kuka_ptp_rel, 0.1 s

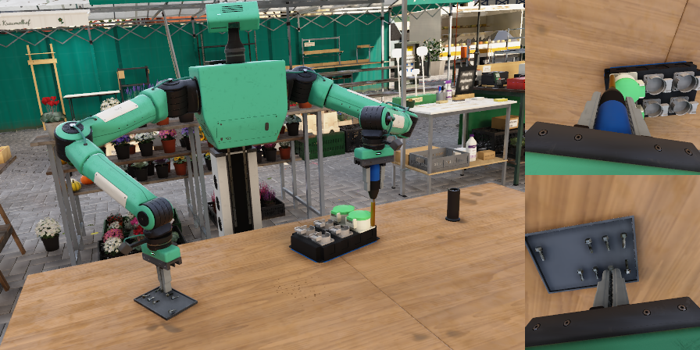R joints 72 56 -101 90 -101 64 97, 576 -392 20, 0 0 -100, -87 -49 0, 3. L joints 53 49 -54 109 71 -102 51, 546 267 183, 0 -2 -100, 0 -100 2, 36. Torso joints 672. Base. Camera 1671 -445 600, -92 29 -27, 32 94 -7

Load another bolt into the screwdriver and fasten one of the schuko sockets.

R: PTP_REL {A1 0.29, A2 0.59, A3 0.65, A4 1.53, A5 0.97, A6 -0.38, A7 -3.21}
R: GRIP(0.0)
L: PTP_REL {A1 0.85, A2 0.00, A3 0.47, A4 0.13, A5 0.82, A6 -0.98, A7 0.16}
L: GRIP(0.0)
